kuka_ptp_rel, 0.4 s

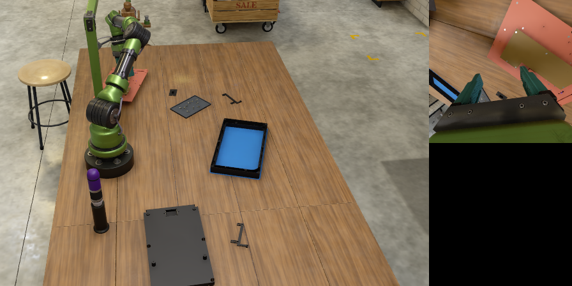R joints -57 56 55 71 -86 120 46, 66 448 870, 15 -36 -92, -38 84 -39, 82. Camera 143 -1389 1902, 13 78 -61, 99 -14 3

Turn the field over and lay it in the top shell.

PTP_REL {A1 3.94, A2 0.73, A3 7.66, A4 4.78, A5 -1.21, A6 -12.94, A7 -10.64}
